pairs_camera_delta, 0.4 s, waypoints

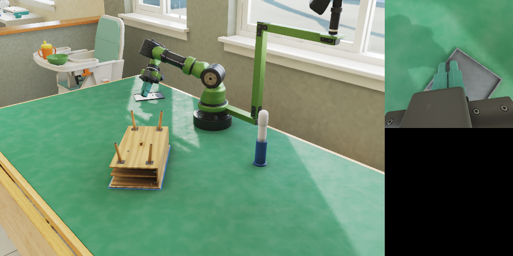R -243 -171 1989, -29 94 -19, -89 -20 41, 6. Camera 717, 0 -91 -42

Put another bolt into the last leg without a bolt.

position x=-7 y=-102 z=-96 rotation rx=+10.3 ry=-23.6 rz=+6.1 grip=-6
